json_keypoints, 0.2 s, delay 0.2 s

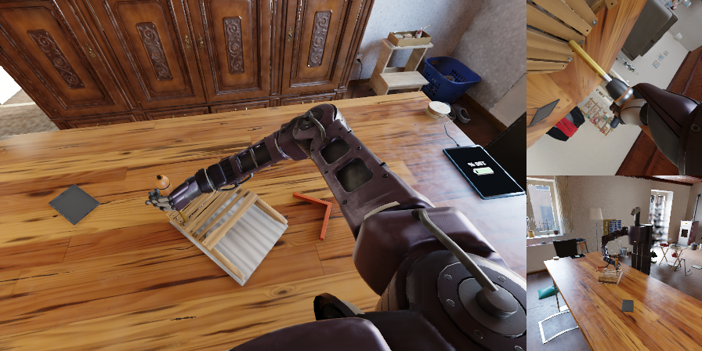R 524 86 185, 65 76 -9, -76 63 -17, 0, tips 15 59 95, 17 63 106, 4 35 102, -10 51 101, -20 77 91. Base. Head -24 53. Camera 119 -32 691, 55 -24 -80, -41 -91 0
{"arm": {"points": [446.4, -5.0, 194.8, 531.4, 79.9, 186.2, 516.2, 92.4, 182.8], "thumb": [15.5, 58.6, 95.0], "index": [17.4, 62.6, 105.6], "middle": [4.2, 34.9, 101.7], "ring": [-9.8, 50.9, 101.4], "little": [-20.0, 77.0, 90.6]}, "base": [0.0, 0.0, 0.000], "head": [-0.419, 0.926]}

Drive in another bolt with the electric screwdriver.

{"arm": {"points": [445.4, -5.1, 192.5, 530.6, 79.6, 184.5, 515.4, 92.2, 181.1], "thumb": [18.5, 77.2, 80.3], "index": [17.8, 53.6, 104.5], "middle": [4.2, 31.4, 100.0], "ring": [-9.7, 48.6, 100.3], "little": [-17.0, 79.1, 89.6]}, "base": [-0.1, 0.0, 0.000]}
